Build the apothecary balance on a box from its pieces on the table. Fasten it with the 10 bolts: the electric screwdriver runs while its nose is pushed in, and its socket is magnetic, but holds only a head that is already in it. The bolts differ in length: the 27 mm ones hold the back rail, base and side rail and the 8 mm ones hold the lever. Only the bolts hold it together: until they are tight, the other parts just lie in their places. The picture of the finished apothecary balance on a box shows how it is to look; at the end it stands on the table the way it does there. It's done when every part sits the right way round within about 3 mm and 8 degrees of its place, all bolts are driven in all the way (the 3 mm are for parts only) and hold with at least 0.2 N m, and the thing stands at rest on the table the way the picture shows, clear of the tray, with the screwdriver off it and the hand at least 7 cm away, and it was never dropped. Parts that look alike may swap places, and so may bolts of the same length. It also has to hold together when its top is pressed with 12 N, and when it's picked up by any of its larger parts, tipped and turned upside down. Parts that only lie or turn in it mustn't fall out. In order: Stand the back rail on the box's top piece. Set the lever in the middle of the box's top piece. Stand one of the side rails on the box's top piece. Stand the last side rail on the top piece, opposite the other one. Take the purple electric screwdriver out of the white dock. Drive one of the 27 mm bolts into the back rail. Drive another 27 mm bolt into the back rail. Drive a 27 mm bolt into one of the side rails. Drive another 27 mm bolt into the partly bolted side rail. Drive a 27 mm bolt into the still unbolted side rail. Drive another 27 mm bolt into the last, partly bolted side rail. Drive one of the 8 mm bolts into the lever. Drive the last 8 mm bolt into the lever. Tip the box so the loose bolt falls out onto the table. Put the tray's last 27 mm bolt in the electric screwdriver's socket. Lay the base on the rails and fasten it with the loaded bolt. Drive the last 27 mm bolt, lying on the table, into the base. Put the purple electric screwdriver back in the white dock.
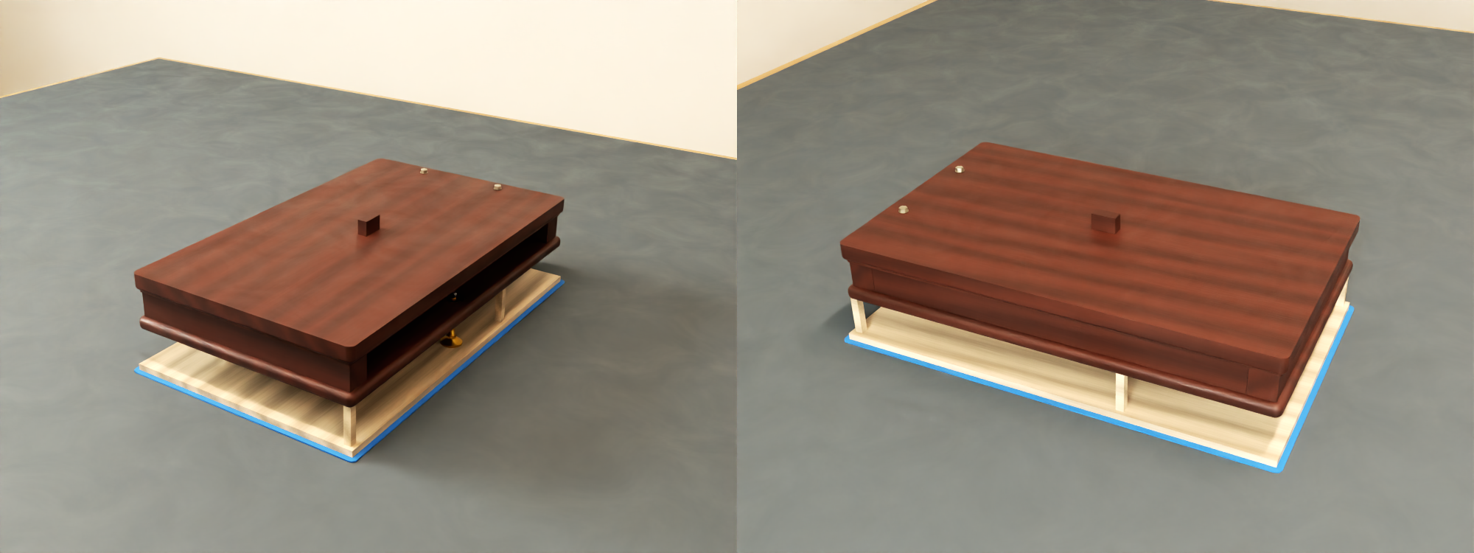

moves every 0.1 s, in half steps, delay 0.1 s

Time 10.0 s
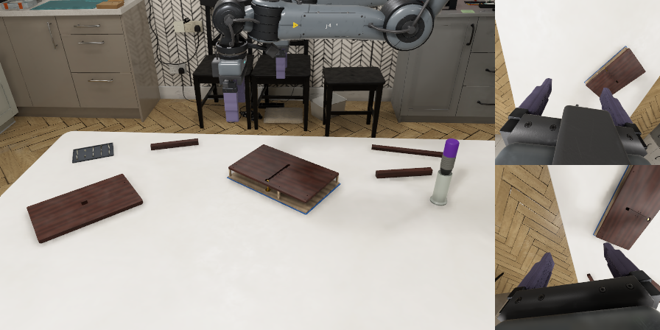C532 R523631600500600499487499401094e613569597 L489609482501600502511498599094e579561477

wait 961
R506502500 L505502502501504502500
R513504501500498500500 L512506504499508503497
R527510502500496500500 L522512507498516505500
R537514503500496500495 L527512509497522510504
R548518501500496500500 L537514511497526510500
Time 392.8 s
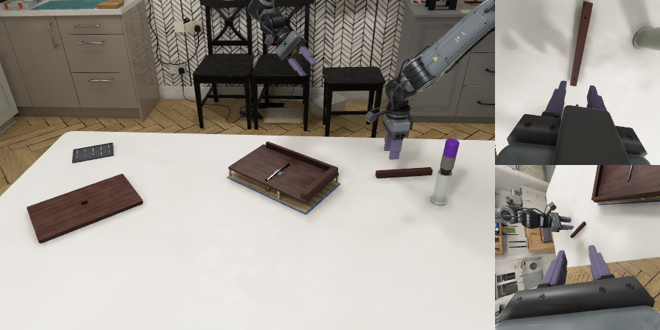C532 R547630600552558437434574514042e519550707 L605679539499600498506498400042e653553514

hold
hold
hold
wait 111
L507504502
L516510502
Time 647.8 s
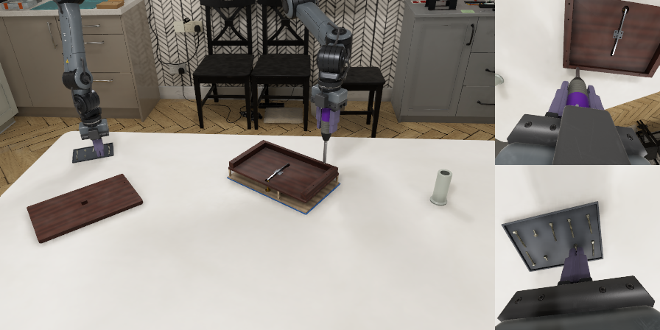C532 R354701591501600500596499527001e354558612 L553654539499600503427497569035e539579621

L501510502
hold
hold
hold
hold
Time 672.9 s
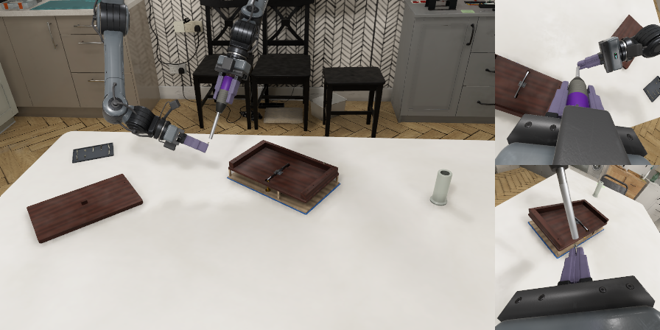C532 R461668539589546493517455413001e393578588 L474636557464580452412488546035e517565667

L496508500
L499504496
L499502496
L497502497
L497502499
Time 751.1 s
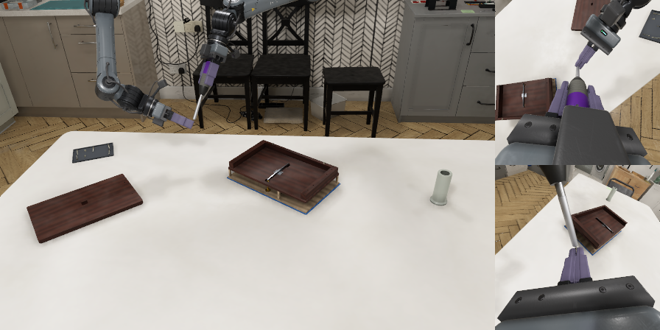C532 R447664573588546494518455412001e379571618 L458635590467580451444525579035e553571649

L500498500500496500500
L500498500494514490500
L500500500
L501502497500498500500
L500502500503492503500
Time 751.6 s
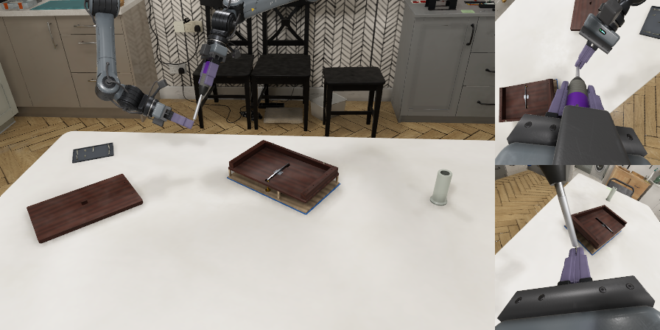C532 R447664573588546494518455412001e379571618 L458636590467580451447528580035e553571649

hold
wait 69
R500500500500500500515
R500500500500500500512
hold
L499500498500500500500
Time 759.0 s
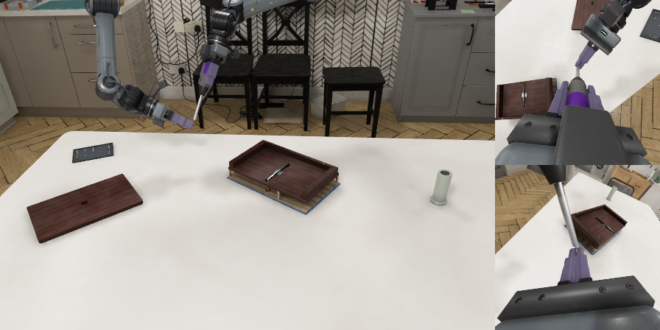C532 R447665573588547494518455412001e379571618 L458636590467581451445526579035e552571649

hold
hold
hold
R499500503
R493496503
R484492502
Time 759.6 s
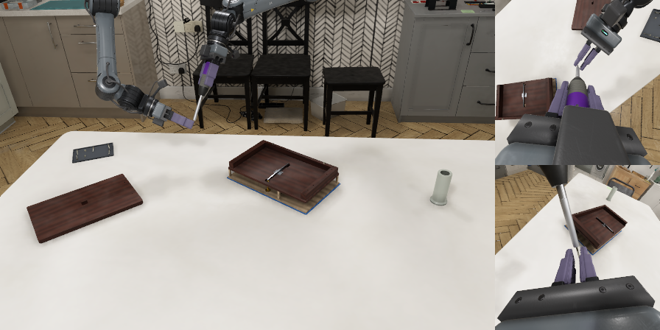C532 R446664573588547494518455412013e379571618 L458636590467581451445526579035e552571649

R474492504498498501500 L501498497
R462494508497494503500 L507500491504500499500
R451500511495490508500 L513502484507500495500
R440510511491484514500 L517502472510500494500
R433518515489480517500 L519504465514500492500
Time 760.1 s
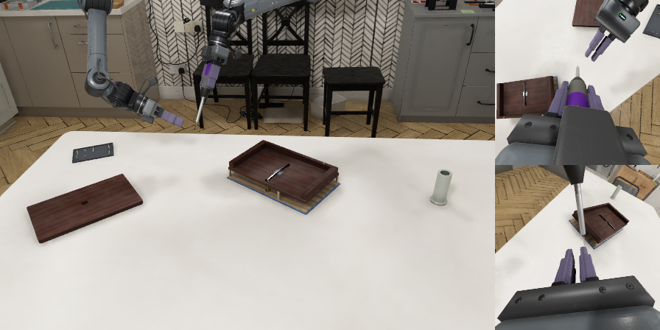C532 R436664575586551497525453415013e374568619 L460637588469583454445524580035e552571648

R431522516488476518500 L525506458515500490500
R433524520486476518500 L527504459515500490500
R433526522486476520500 L526502458515500490500
R432526524486476520500 L524502456515500490500
R429524521486474520500 L523502455515500490500
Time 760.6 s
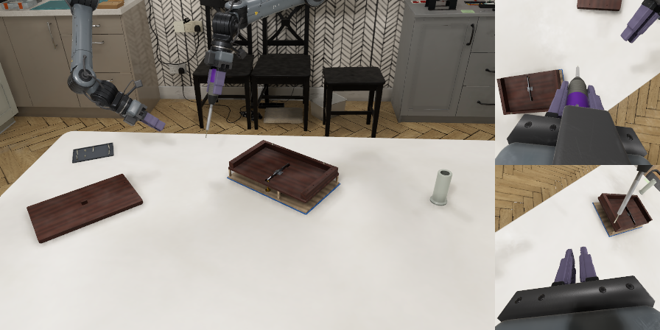C532 R417670580575566508551451430013e364563616 L467638576478592468447517583035e552574641

R426522520486474520500 L525504458515500490500
R427522518487476522500 L525504458515500490500
R432524518487476522500 L525504458515500490500
R434526517486476520500 L526502458515500490500
R433526520486476520503 L528502457517500489500
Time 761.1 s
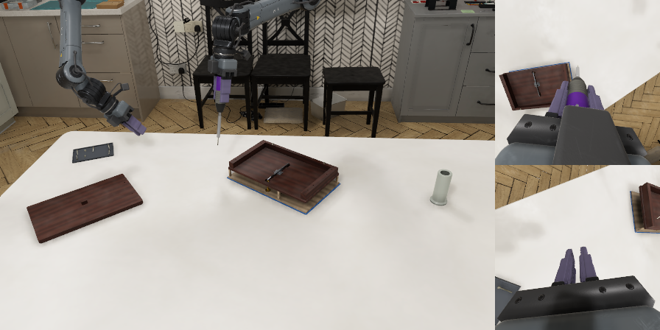C532 R397677586557581515575455451013e356558615 L473639564487598482449509585035e545576637

R431526522486476520500 L527504459517500489500
R430526519486476520500 L523504461515500490500
R427526518486474520500 L523504465514500492500
R427526516486476520495 L520504469512500493500
R426524514487476522500 L515508477510500494500
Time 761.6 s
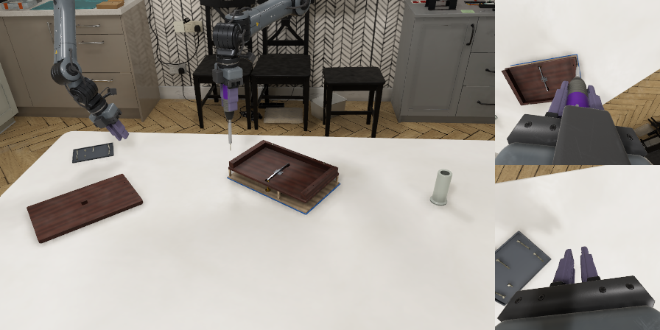C532 R377684591537592515591467477016e351554616 L480641554496600498449500586035e535579629

R429524515486476520500 L510512481507500495500
R429524515485476521505 L505516492
R428524519485476521500 L504516499
R430522519486476520500 L502512499
R433520515488476520500 L499508498
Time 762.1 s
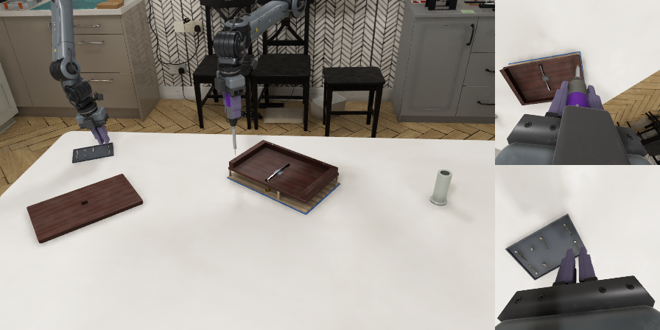C532 R357690595516598508599484503011e349551617 L482645551499600502449498586035e531579625

R438516511488478520500 L500506500
R451514511489484515500 L500504500
R467510509493490509500 L500502500
R482506505496494506500 L499500498
R494502500
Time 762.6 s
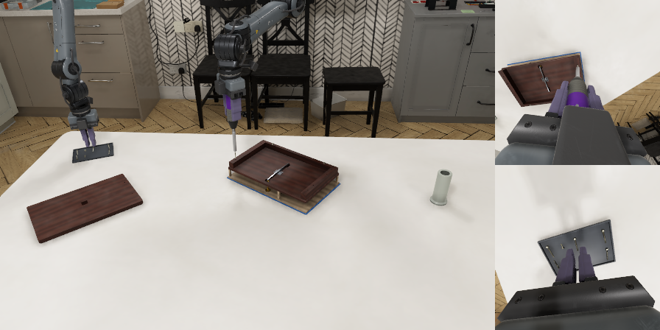C532 R343694598502600501598498519011e350551618 L482647551499600502449498586035e530579625

R498500501501498502500
R499500498
hold
hold
hold
hold
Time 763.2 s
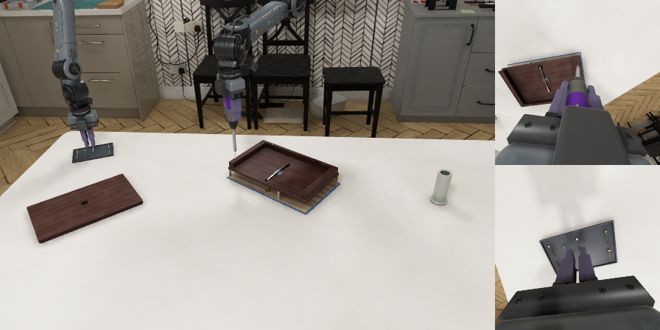C532 R343694598500600501598500520011e350551618 L482647551499600502449498586035e530579625

hold
hold
hold
hold
hold
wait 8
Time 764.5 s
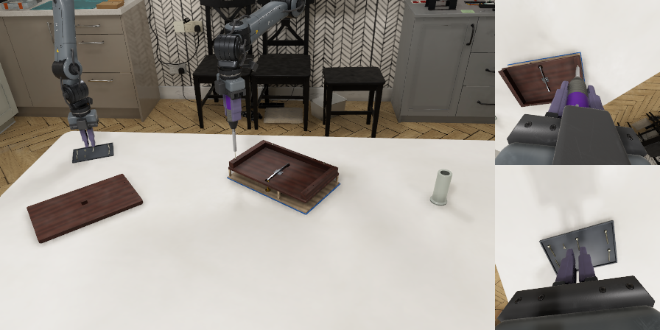C532 R343694598500600501598500520011e350551618 L482647550499600502449498586035e530579625

hold
hold
hold
hold
hold
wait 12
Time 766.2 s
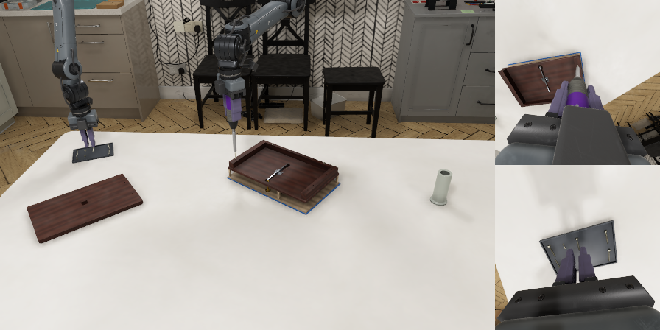C532 R343694598500600501598500520011e350551618 L482647551499600502449498586035e530579625

hold
hold
hold
hold
hold
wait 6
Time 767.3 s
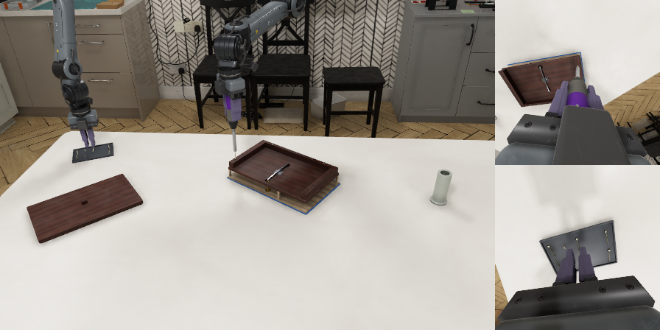C532 R343694598500600501598500520011e350551618 L482647550499600502449498586035e530579625

hold
hold
hold
hold
hold
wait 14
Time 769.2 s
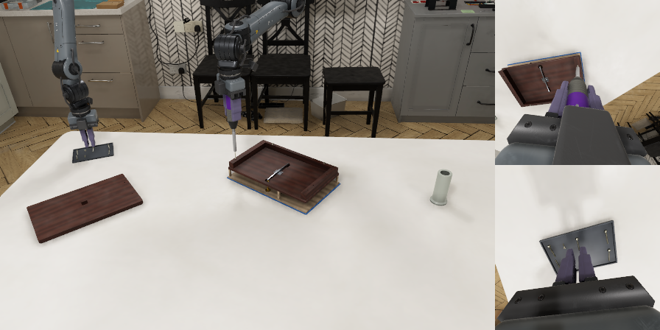C532 R343694598500600501598500520011e350551618 L482647551499600502449498586035e530579625

hold
hold
hold
hold
hold
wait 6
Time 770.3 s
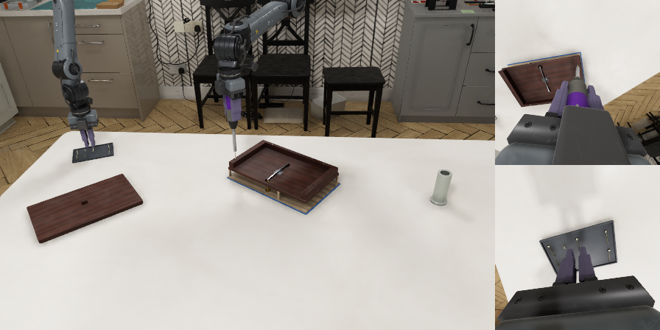C532 R343694598500600501598500520011e350551618 L482647550499600502449498586035e530579625

hold
hold
hold
hold
hold
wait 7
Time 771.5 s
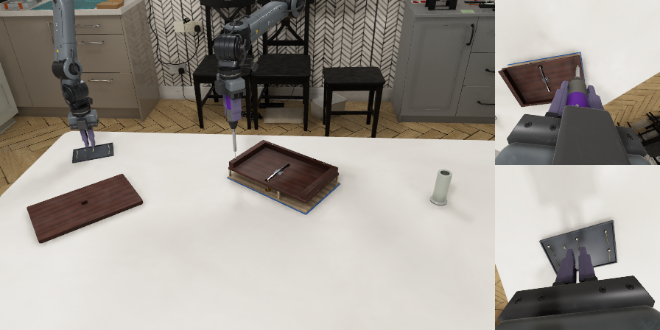C532 R343694598500600501598500520011e350551618 L482647550499600502449498586035e530579625

hold
hold
hold
hold
hold
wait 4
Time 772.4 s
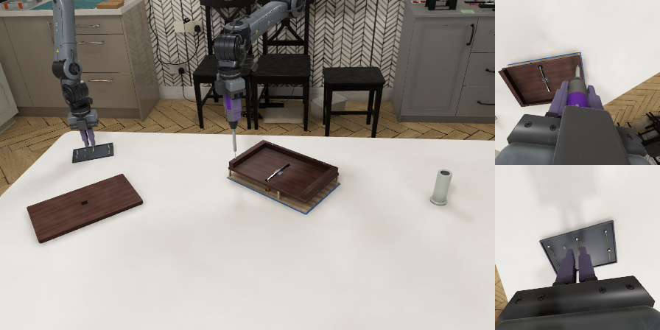C532 R343694598500600501598500520011e350551618 L482647551499600502449498586035e530579625

R500502500
R501508502 L502502499
R503514503 L502506499
R503520503 L502506499
R503522501 L500504500
R500518500 L500504500
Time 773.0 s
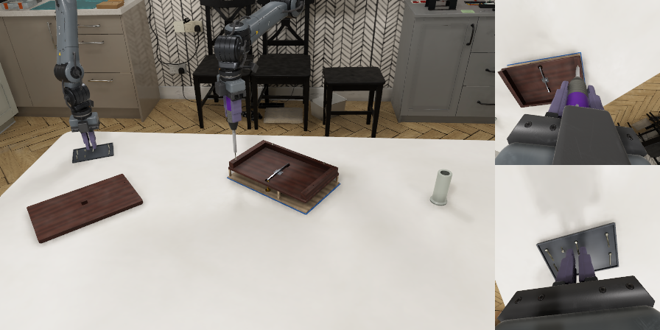C532 R343698599500600501598500520011e352554617 L482648550499600502449498586035e530579625

R500514500
R501508502
R502506499
hold
hold
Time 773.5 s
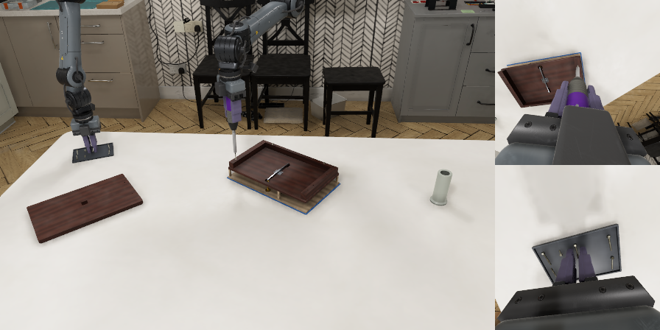C532 R344701599500600501598500520012e355558615 L482648550499600502449498586035e530579625

hold
hold
hold
hold
hold
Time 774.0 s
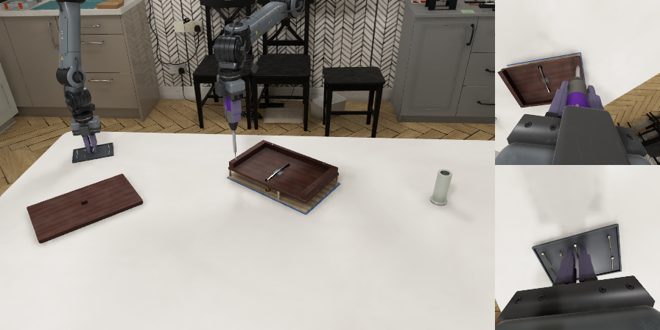C532 R344701599500600501598500520011e355558615 L482648550499600502449498586035e530579625

hold
hold
hold
hold
hold
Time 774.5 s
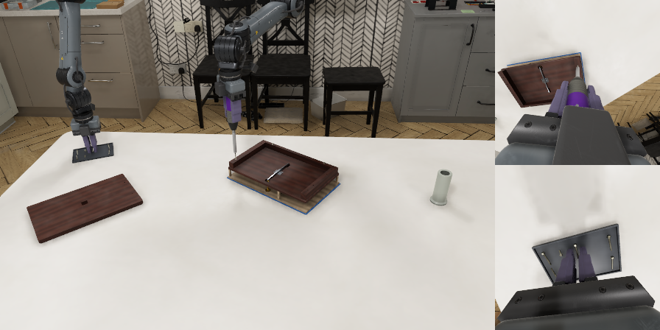C532 R344701599500600501598500520011e355558615 L482648550499600502449498586035e530579625

hold
hold
hold
hold
hold
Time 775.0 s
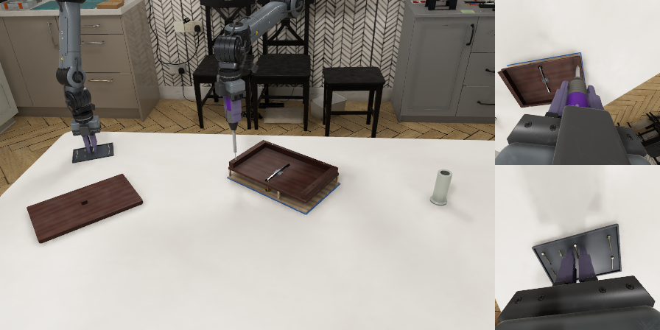C532 R344701599500600501598500520011e355558615 L482648550499600502449498586035e530579625

hold
hold
hold
hold
hold
